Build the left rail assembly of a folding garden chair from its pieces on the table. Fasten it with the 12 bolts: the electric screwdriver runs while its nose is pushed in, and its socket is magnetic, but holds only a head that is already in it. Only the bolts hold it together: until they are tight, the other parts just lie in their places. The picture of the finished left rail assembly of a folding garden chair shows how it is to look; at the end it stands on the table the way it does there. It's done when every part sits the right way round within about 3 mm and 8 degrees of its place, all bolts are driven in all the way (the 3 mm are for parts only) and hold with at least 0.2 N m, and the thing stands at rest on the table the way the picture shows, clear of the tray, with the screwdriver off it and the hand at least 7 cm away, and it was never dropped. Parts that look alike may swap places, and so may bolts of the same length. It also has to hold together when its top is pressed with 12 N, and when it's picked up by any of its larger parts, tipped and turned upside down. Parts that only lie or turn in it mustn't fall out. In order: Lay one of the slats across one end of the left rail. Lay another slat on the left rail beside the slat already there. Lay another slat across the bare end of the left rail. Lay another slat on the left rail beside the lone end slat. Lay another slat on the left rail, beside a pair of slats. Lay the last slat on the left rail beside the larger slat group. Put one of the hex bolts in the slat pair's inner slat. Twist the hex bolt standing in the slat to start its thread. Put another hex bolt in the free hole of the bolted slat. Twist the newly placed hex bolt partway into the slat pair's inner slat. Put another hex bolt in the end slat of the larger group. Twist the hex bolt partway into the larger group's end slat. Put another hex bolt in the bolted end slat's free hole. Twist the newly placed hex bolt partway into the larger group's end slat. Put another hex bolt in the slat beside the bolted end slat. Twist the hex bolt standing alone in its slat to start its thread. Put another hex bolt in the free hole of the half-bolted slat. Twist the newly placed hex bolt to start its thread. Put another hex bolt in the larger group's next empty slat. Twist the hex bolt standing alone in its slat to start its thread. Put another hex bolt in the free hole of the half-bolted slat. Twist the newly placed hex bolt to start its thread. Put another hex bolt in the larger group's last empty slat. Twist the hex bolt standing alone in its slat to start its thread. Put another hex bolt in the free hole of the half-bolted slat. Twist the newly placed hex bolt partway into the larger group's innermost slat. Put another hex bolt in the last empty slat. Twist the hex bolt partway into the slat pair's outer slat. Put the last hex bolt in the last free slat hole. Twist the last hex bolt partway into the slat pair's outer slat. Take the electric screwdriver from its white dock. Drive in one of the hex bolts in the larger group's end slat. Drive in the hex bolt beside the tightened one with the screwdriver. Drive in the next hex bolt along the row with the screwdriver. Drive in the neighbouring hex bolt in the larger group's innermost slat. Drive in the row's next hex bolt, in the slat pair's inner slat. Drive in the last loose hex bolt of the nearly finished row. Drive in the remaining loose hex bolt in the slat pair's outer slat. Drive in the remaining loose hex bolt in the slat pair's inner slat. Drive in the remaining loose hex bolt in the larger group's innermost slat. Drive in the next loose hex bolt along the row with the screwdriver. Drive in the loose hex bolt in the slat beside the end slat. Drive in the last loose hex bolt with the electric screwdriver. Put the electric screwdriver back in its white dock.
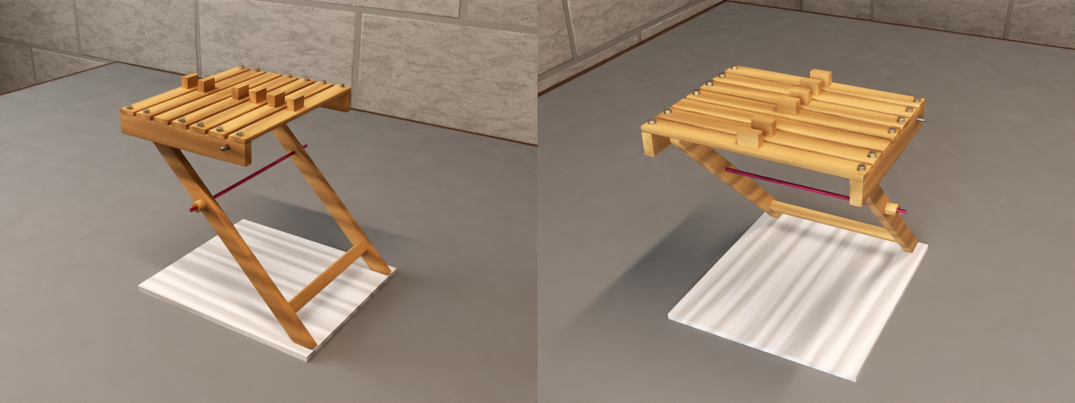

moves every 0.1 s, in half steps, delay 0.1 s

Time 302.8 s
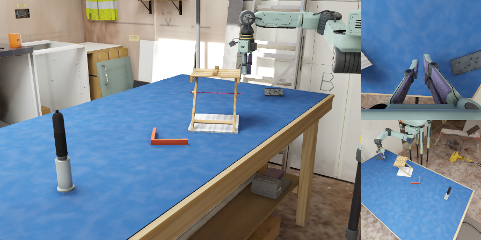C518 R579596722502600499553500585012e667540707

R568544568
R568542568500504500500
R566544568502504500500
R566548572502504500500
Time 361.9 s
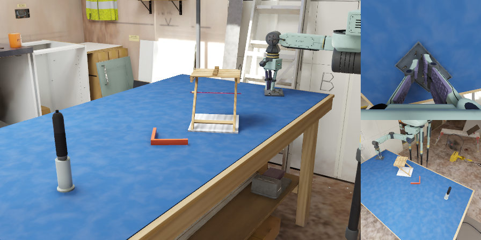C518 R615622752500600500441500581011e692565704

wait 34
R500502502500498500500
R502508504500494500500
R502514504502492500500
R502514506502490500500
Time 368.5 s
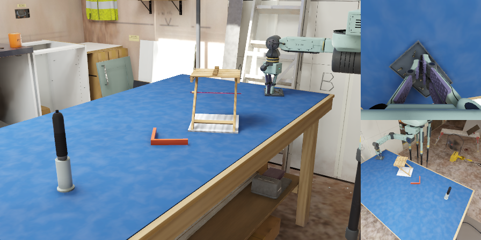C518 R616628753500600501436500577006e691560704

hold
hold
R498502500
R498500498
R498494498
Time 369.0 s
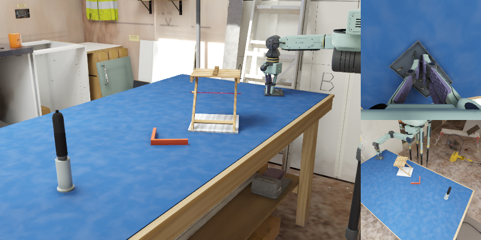C518 R616628753500600500436499577006e692560704

R500486498
R496476492500502500500
R490466482498506498500
R480458466498510498500
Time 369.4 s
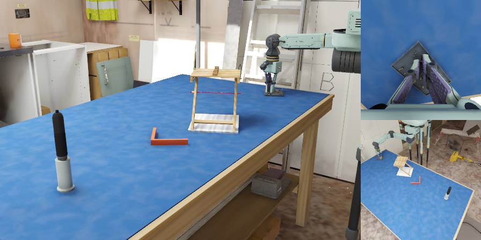C518 R615624751500600500437500577006e692558704

R468456448498512500500
R460454434498514500500
R456450426498516500500
R454448424498518500500
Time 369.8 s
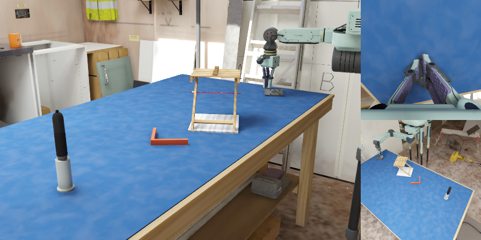C518 R608614740500600500444501583006e690552704

R454448424498518500500
R454448424498518500500
R452446422500518500500
R452448424500518500500
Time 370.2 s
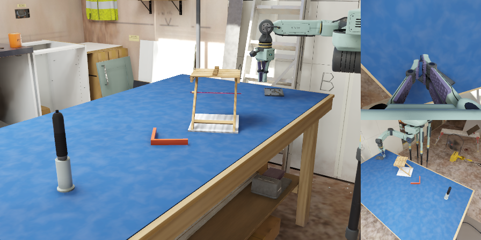C518 R598603724501600500456501590006e685544704

R452450424498518500500
R452448426498518500500
R450446426498518500500
R450446428498518500500
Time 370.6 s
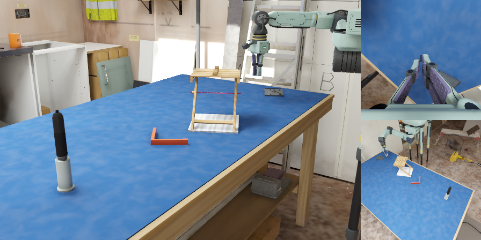C518 R588592708501600500468500595006e676536704

R450446424500518500500
R450446422500518500500
R450448424498518500500e438486500
R450448424498518500500e434494502
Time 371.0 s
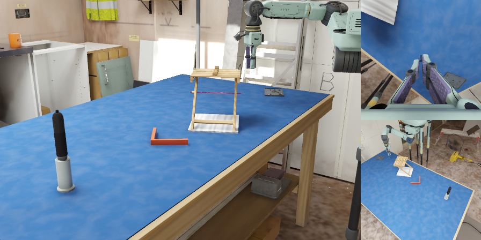C518 R577580692501600500481500598006e664528703

R452458426500518500500
R454464422500518500500e432492496
R454474416500520500500e428500496
R450484414498520502500
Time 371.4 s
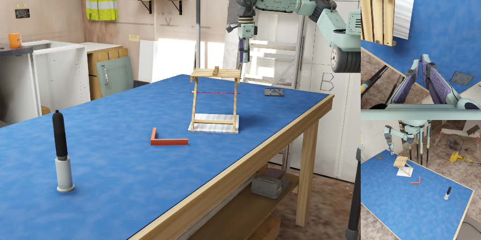C518 R567572675501600500494501600006e649526702

R448494414500520500500e420498486
R450500418500520500500e418508486
R452500426500518502500
R460498440498514502500
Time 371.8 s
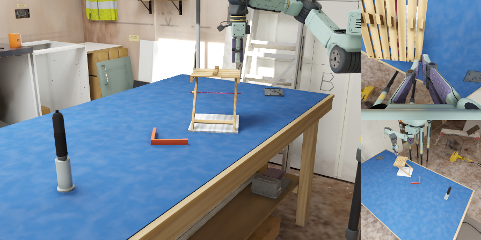C518 R556570658501600500509500600006e632525699

R472498460498510502500e460500486
R482498478
R492500492500502500500e486510498
R498500498
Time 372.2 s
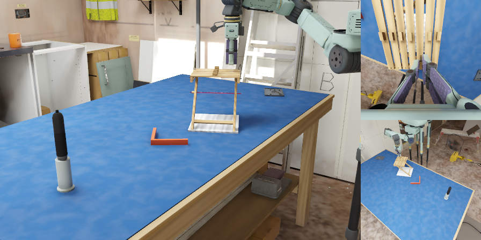C518 R551570651500600499515501599006e627525697

hold
hold
R500500500
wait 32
R500502502
R502504504500498500500
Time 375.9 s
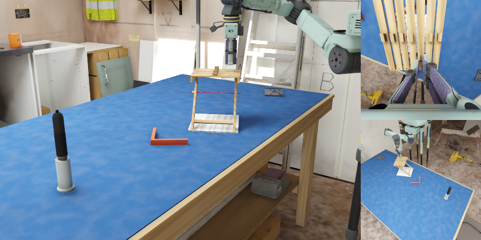C518 R550570650501600499516501599006e626526697

R502510508500494500500
R500516512500492500500
R500520512500492500500
R502520508500492500500
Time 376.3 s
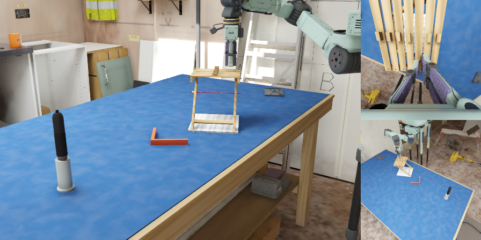C518 R551573652501600499511501599006e627528698

R502516504
R500514502
R500510500
hold
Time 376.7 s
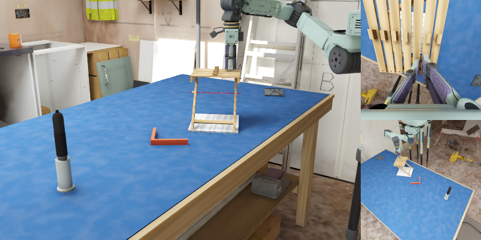C518 R551576653501600499509501600006e627529699

R502502500
R502500500500500500515
R500500500500500500506
hold
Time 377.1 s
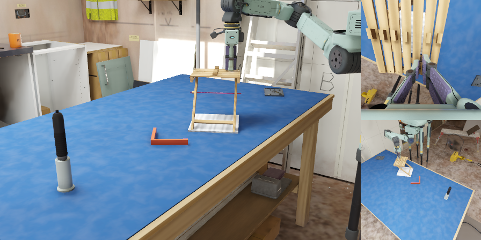C518 R551576653501600499508501600009e627530699

hold
hold
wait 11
R500498500
R500494500500498500500
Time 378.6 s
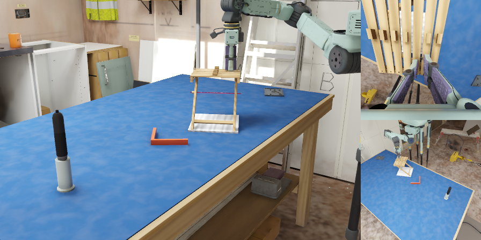C518 R551576653501600499509501600013e627530699

R500492500
R500492500500488500500
R498492502500476500500
R496494502500460500500
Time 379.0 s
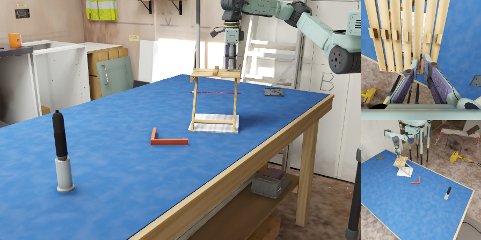C518 R551575653501600499502501600013e627530699

R496496504500444500500
R498498504500432500500
R498500504500424500500
R498502502500422500500
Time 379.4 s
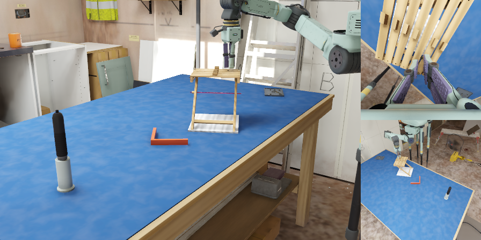C518 R550574654501600499467501595013e625533700

R496500502502422500500e496498498
R496500504502420500500
R496498504500420500500
R496502504500428498500e498500500
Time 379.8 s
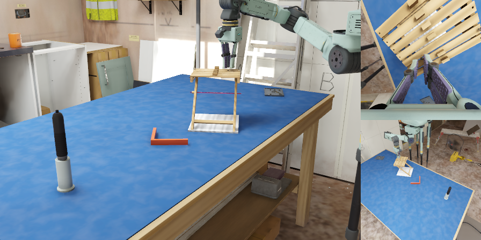C518 R550574654501600501421500562013e624535700

R496502504502440500500e504480496
R498500502500456500500
R500500500500470500500
R498502502500484500500
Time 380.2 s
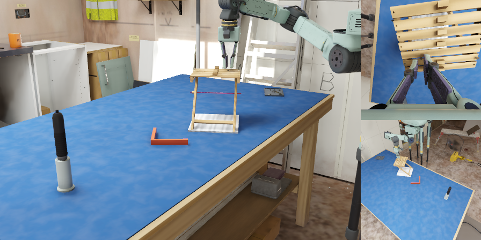C518 R549574655501600501402501519013e623535700

R500500500
R500498500500498500500
hold
hold
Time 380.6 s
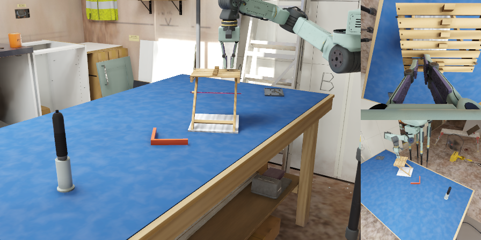C518 R549574655501600501401501514013e623535700

hold
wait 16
R500504500
R498508500500502500500
R498510500500502502500
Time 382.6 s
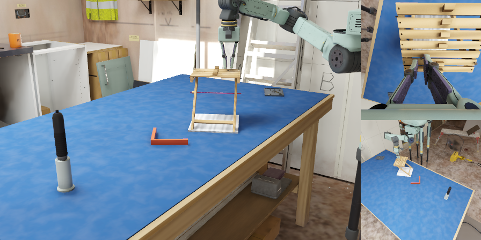C518 R549574655501600501401501514013e623536700

R498510500
R500508500
R500508500
R500506500
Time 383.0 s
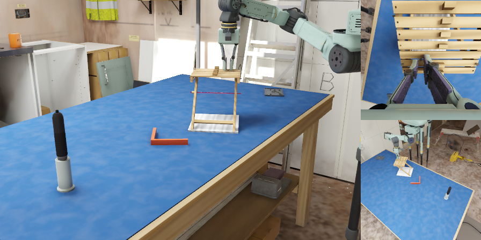C518 R549576655500600501401500515013e623536700

R500504500
R500504500
hold
hold
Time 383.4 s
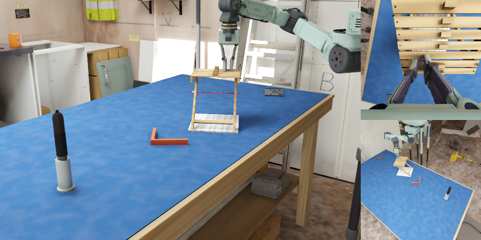C518 R549577655500600501401500515012e624537700

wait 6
R500504500500500500488
hold
hold
R500502500
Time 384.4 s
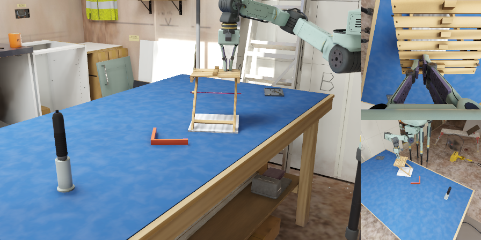C518 R548577655499600500401499515006e624537701

hold
hold
hold
hold
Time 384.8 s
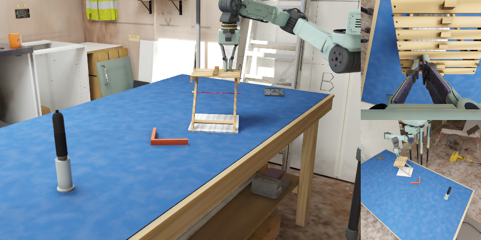C518 R548577655499600501401499515005e624537701

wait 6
R500500500
R500494500
R500488500
R500484500
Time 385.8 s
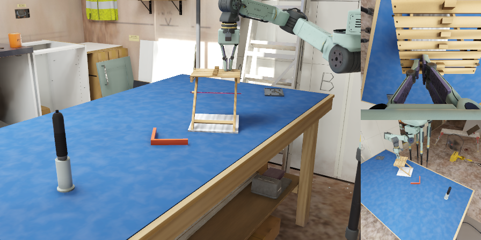C518 R548576655500600501401499515005e624537700

R500484500
R500486500
R502484494500498500500
R504480484500492500500
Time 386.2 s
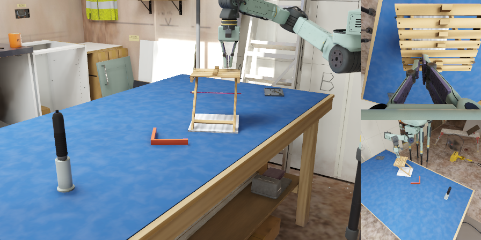C518 R549573655500600501401500515005e623535700

R508482468502486500500
R512490452502478498500
R514496440502472498500
R514498436500470498500
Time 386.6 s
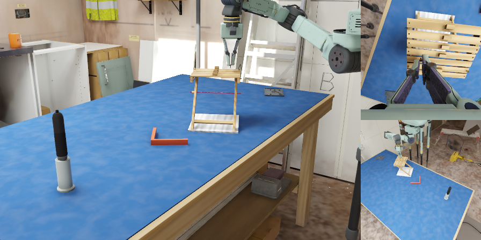C518 R550570647500600502400500503005e621533698

R516500436500470500500
R516502436500470500500
R514504444502474498500
R510504458500482498500
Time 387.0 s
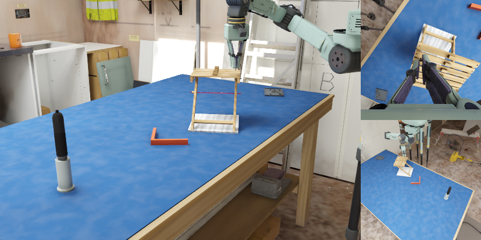C518 R554570634500600503402500481005e615533695

R506506474500488500500
R502506488
hold
hold
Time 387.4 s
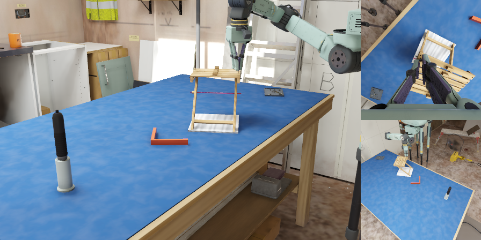C518 R555571629500600503404501474005e612533693

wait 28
R502502500
R502506498
R502508498500498500500
R502508498
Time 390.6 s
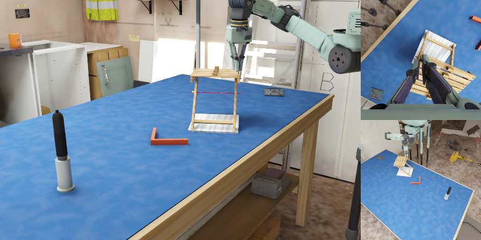C518 R555572629500600503404501473005e612533693

R502508498
hold
R500504500
R500504500
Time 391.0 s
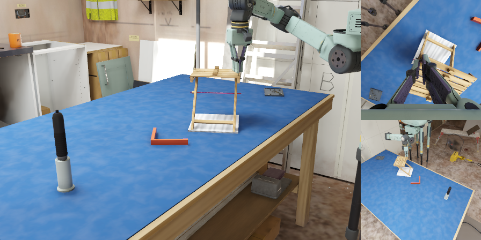C518 R555573629500600503404501473005e612534693

R500506500
R500504500
R500504500
R500504500
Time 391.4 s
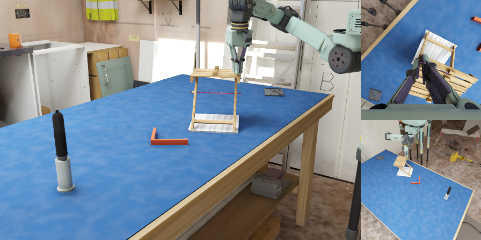C518 R555574629500600503404501473005e612534694

R500504500
R500504500
R500504502
hold
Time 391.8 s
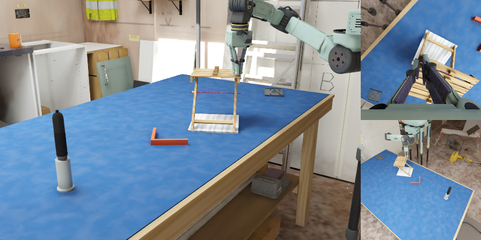C518 R555575629500600503404501473005e612535694

R500502500
hold
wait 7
R498502502
R500504502
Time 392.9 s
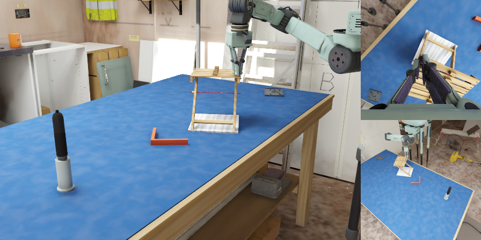C518 R555576629500600503404501473005e612535694

R502504502
R502504500
R502504498
hold
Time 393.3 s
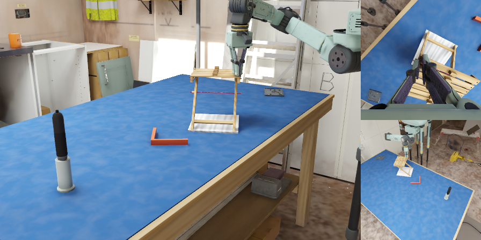C518 R555576629500600503404500473005e612535694

R500504496
R498502498
R496504498
R496502500
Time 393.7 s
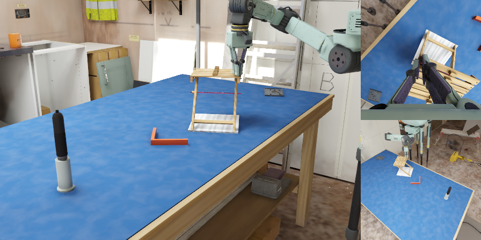C518 R555576629500600503404501473005e612535694

R498504502
R500504502
R502502502
hold
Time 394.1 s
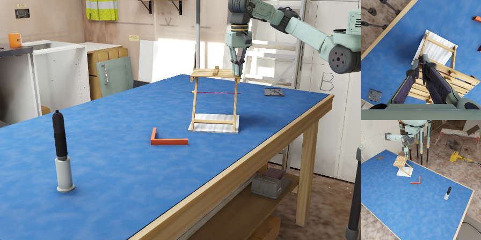C518 R555576629500600503404501473005e612535694

R504504500
R502504498
R498504500500504498500
R498504500500532498500
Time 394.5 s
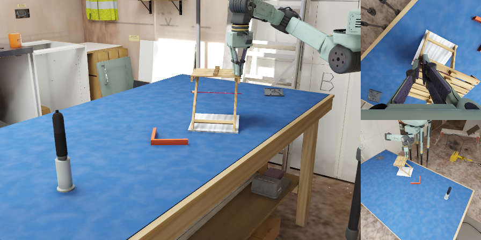C518 R555576629500600503404500473005e612535694

R502504500500560500500
R504502500500574502500
R504504498500578500500
R504504498500580500500
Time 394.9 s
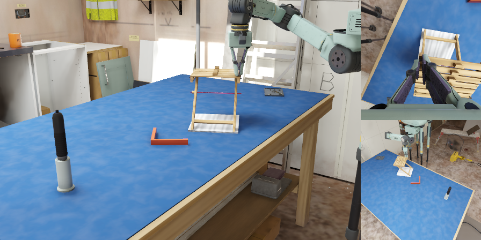C518 R556576629501600503400501508005e614531694

R504504498500578500500
R504504496500578500500
R502504496500578500500
R502504496500578500500
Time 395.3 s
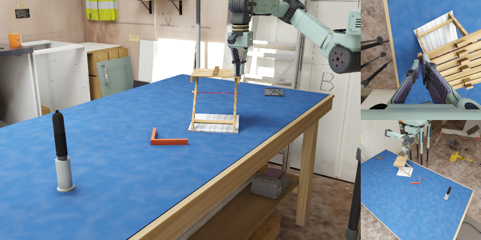C518 R557576629502600502425500566005e618522691

R502504496498580500500
R500504494500578500500
R500504494500578500500
R500504494500578500500
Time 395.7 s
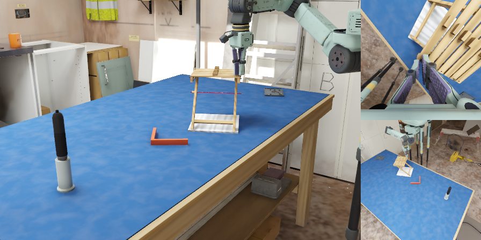C518 R557576628503600501473500596005e622514688

R498504496498578500500
R498504496500576500500
R498504496500572500500
R498504496500548500500
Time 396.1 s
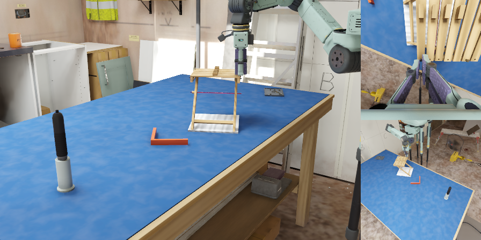C518 R557576627503600499522500598005e624511686

hold
R498504500
hold
Re496514508
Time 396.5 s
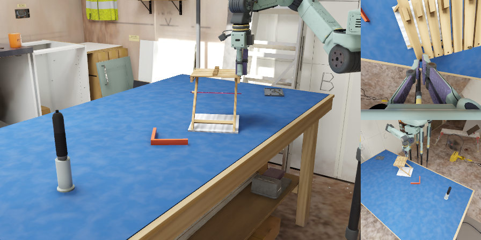C518 R557576626503600499542500591005e624511686

hold
hold
R498504500500500500514
R498504500500500500506
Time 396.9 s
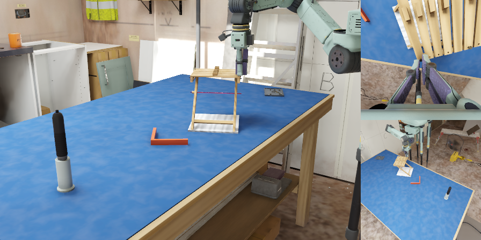C518 R557576626503600498542500591005e623512687

hold
hold
hold
R500498500500490502500
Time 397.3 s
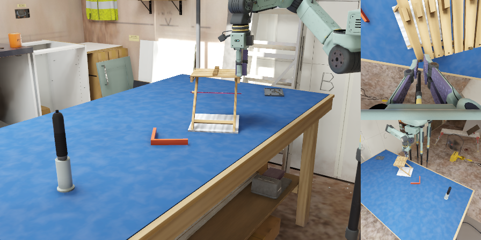C518 R557576626503600498542500591012e623512687

R502498502500476502500
R502498502500458500500
R502500504500442500500
R500500504500432500500
